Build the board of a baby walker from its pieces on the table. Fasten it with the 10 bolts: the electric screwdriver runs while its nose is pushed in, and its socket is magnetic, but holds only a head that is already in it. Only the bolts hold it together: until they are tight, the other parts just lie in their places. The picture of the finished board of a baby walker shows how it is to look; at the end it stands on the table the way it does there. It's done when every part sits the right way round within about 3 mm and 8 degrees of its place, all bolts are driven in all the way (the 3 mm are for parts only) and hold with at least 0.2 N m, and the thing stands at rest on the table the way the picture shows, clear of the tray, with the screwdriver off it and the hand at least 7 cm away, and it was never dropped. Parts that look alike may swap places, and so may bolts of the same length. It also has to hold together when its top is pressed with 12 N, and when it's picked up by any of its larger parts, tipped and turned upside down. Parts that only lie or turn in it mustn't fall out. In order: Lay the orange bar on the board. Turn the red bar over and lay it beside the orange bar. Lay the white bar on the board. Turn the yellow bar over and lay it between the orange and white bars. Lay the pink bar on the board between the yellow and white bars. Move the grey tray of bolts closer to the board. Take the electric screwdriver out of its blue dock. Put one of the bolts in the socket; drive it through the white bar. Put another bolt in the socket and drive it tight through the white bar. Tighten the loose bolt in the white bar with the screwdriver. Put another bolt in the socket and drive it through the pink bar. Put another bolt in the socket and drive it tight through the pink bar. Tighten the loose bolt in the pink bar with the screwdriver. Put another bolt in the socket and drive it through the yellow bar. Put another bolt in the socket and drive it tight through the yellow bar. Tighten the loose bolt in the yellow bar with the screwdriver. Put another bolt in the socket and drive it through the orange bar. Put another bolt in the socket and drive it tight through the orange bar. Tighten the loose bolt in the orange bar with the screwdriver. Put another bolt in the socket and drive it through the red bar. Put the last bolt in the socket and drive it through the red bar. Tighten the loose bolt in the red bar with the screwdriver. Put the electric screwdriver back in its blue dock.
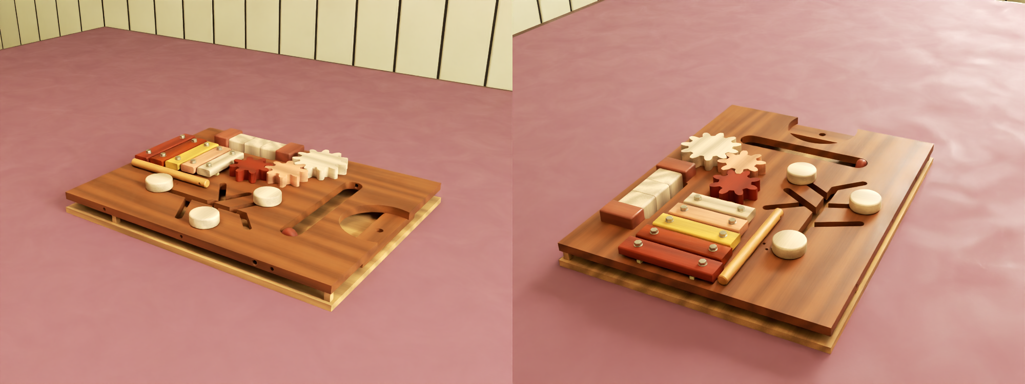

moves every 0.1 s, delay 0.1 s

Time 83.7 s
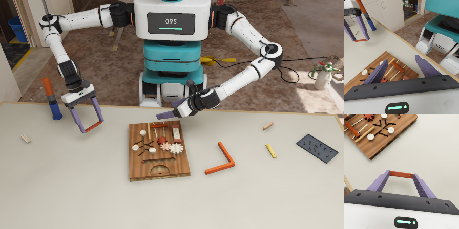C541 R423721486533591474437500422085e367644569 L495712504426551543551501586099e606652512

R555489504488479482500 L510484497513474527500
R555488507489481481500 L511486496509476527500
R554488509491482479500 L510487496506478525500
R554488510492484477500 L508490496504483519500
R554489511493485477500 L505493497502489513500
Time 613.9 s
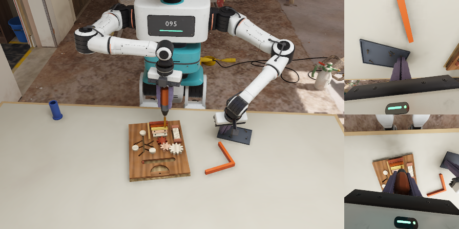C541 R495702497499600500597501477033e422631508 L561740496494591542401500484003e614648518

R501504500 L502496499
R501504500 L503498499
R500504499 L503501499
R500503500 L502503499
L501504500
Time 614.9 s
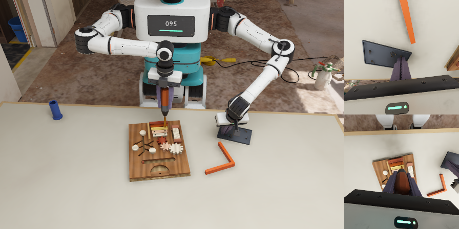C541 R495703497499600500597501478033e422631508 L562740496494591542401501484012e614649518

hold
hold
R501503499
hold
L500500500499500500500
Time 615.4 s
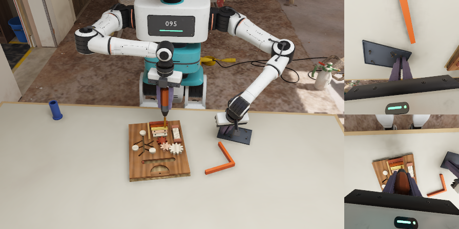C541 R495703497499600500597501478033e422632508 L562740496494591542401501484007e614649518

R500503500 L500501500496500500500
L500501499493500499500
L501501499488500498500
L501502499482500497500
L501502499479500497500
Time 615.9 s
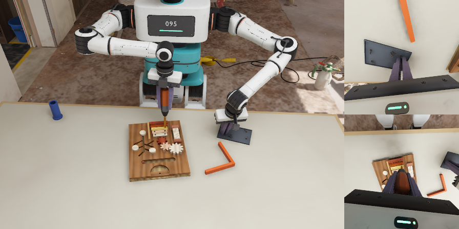C541 R495703497499600500597501478033e422632508 L563741495497597524401500484007e620646523

R500503500 L501502499480500497500
L500502499485499498500
L499501499491499499500
L500501500496500499500
L500501501499501500497
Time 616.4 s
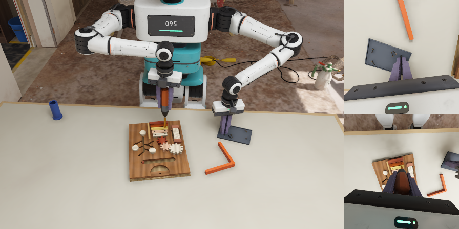C541 R495703497499600500597501478033e422632508 L563741495500600500401500484007e624646528

L500501501500500500500
L500500500
L500500500501500500508
L500500499500500500497
L500500499500500500500
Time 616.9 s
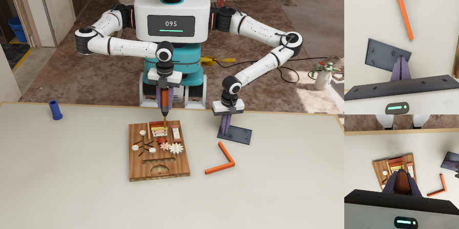C541 R495703497499600500597501478033e422632508 L563741495500600500401500484002e624646528

hold
L500500500500500500508
hold
hold
hold
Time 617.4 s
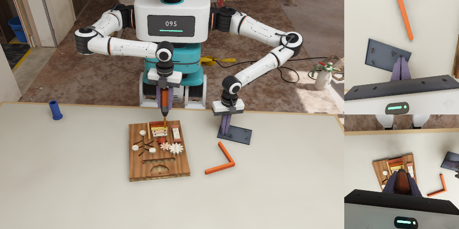C541 R495703497499600500597501478033e422632508 L563741495500600500401500484002e624646528

hold
R500501500
R500499500
R500499500
R500499500
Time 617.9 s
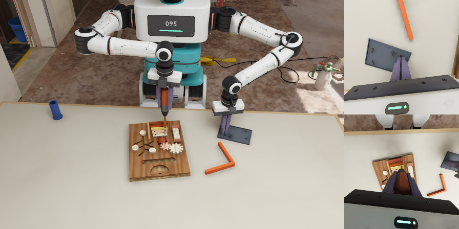C541 R495703497499600500597501477033e422632508 L563741495500600500401500484003e625646528

hold
R501498500
hold
hold
hold
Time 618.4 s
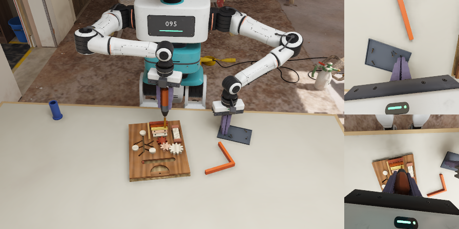C541 R495703497499600500597501477033e422632508 L563741495500600500401500484003e625646528

hold
hold
hold
hold
hold
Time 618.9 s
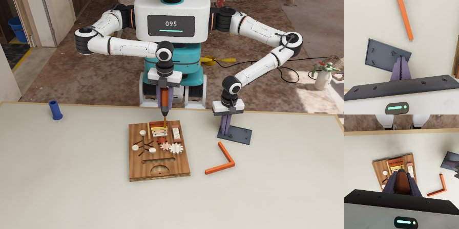C541 R495703497499600500597501477033e422632508 L563741495500600500401500484003e625646528

hold
hold
hold
hold
hold
hold
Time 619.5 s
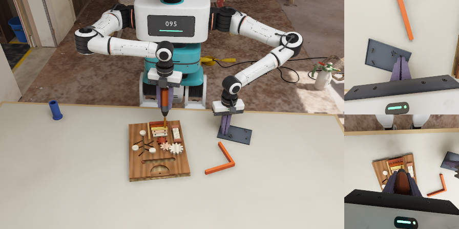C541 R495703497499600500597501477033e422632508 L563741495500600500401500484003e625646528

hold
hold
hold
hold
hold
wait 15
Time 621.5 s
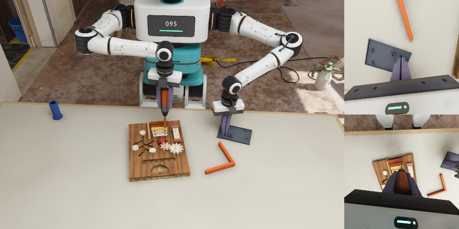C541 R495703497499600500597501477033e422632508 L563741495500600500401500484003e625646528

hold
hold
hold
hold
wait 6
R501499500500500499500
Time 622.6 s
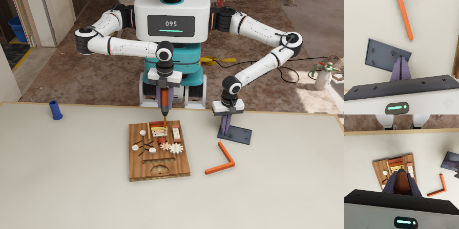C541 R495703497499600500597501477033e422632508 L563741495500600500401500484003e625646528

hold
R501499500500499499500
R501499499500498499500
R500498499500497499500
R500497500
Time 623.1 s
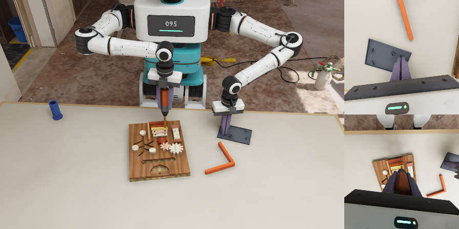C541 R495703497499600501598501480033e422632508 L563741495500600500401500484003e625646528

R501495501499498499500
R501494501
R501494500
hold
hold
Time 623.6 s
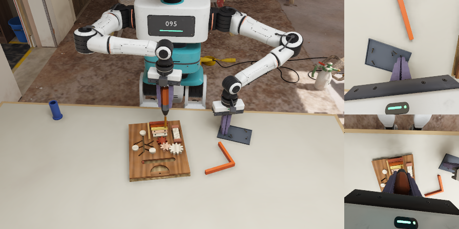C541 R495701497500600500598500482033e421631508 L563741495500600500401500484003e625646528

hold
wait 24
R500497501 L500498500
R501495501 L500495500500501500500
R502490500 L498490499499506500500
R505485499 L497487499497512500500
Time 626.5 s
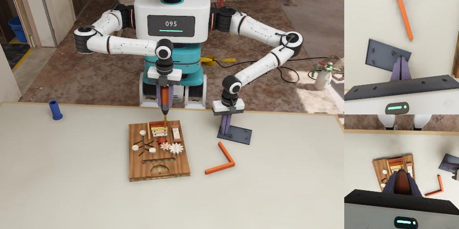C541 R496700497500600500598500482033e422630508 L563740495500600500401500485003e625645529

R512480498500501500500 L495487498495521500500e502491502
R521475497 L493489497493530501500
R530474497500501500500 L490491496491536503500
R536476498500502500500 L487492495489539505500
R540478497 L485491495487540507500
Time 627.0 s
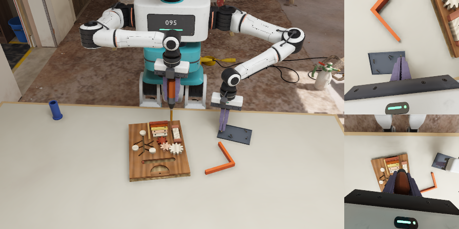C541 R506689496500600501598500480033e435624507 L558733493494599488407499537003e628642533

R541482496499501500500 L483491497487539510500
R536487497499501500500 L482492499488537513500
R529491497499501499500 L482493499489535515500
R519495498499501499500 L483494500491531516500
R510498499 L484496501493527516500
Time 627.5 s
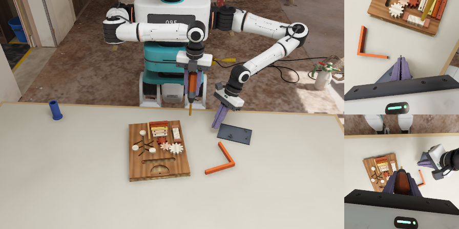C541 R525682494500600500598500478033e453620508 L548729492461590481453498588003e634642545

R506500500 L484496500494525516500
L484496501495524517500
R501499500 L485496502497522518500e497516495
L485496503498521519500e494525492
L482494504500522522500
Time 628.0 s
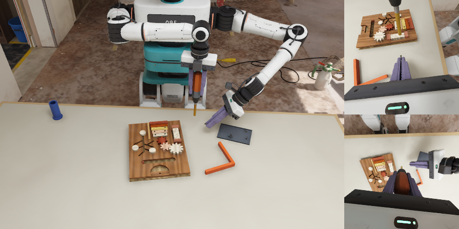C541 R528682494500600499597500477033e454622508 L540727493430571499496497600003e633649544

L481492505502522526500
L481491504504519528500
L482490502505516528500
L484491501506512526500
L487493500506508522500
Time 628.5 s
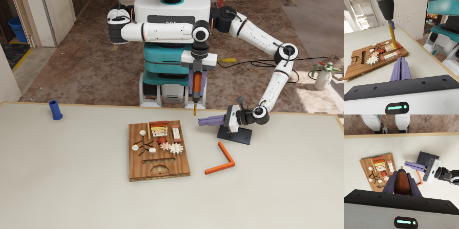C541 R528682494500600499597500478033e454621508 L531722495410529531532499595003e620667531

L491496500505505515500
L494498500504503509500
L497499501502501504500
hold
hold
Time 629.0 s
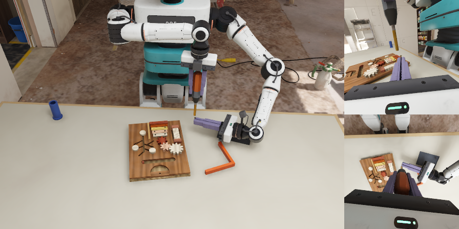C541 R527682494500600500597500478033e454621508 L527720495408507539539499592003e612675527

hold
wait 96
R500499500
R501501502
R502504503
R503507505
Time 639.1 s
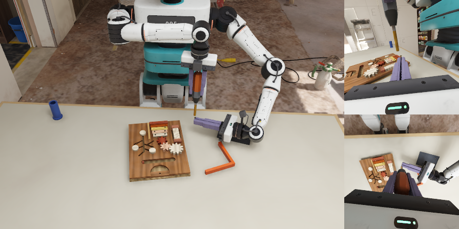C541 R528683495500600499597500478033e455622508 L527720495408508539539499592003e613675527

R503508505
R502507504
R501506502 L500499500
R500504500
R500504500
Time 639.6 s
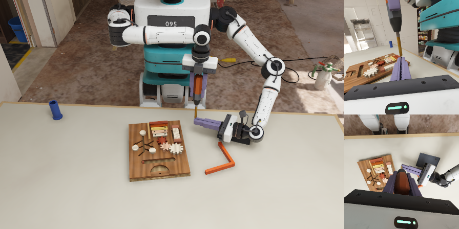C541 R529687496500600499597500478033e455624508 L527721495408508539539499592003e613674527

R500505500
R500505500 L499498500500501501508
R499505500
R499505500 L499497500500500501500
L500497500
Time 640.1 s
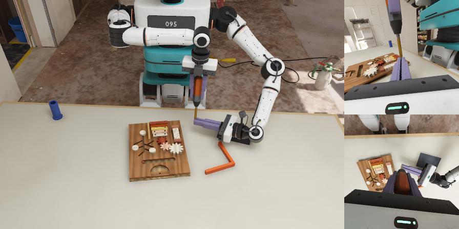C541 R529689496500600500597500478033e455625507 L527721495409509539539499592003e612674527

R500503500
hold
hold
L499498500
R500501500 L499498500
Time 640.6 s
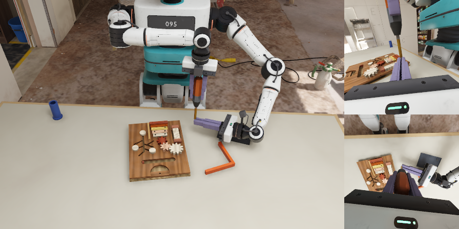C541 R529689496499600500597501478033e455625507 L527721495408508539539500592003e612675527

R500500500
R501499500
R501499500
R501499500
hold
